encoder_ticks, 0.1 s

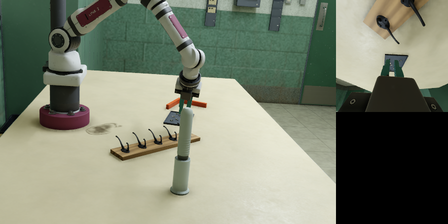R joints 21 46 94 18 66 39, 414 -31 833, 2 51 -86, -98 20 10, 11. Camera 238 -1351 1252, 9 95 -31, 99 -7 8
2286,2572,3119,2251,2803,2497,11

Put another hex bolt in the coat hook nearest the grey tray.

2276,2623,3102,2336,2837,2361,11
